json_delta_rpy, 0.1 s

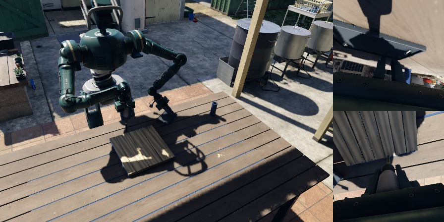R 376 -33 152, 1 0 -100, -6 -100 0, 34. L 340 338 23, 64 41 -65, -54 84 0, 14. Base. Camera 1442 -494 1104, -64 46 -61, 54 84 6

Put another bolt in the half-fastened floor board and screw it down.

{"right": {"position": {"x": -0.4, "y": -0.1, "z": -2.4}, "grip": 0.22}}
